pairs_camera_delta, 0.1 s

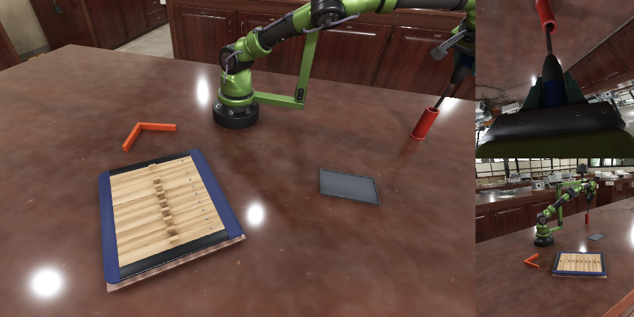R 627 -254 693, 54 35 77, -41 -68 60, 40. Camera 508, 2 -75 -66

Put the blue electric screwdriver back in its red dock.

position x=+5 y=-6 z=+6 rotation rx=+0.1 ry=+0.2 rz=+0.0 grip=-10
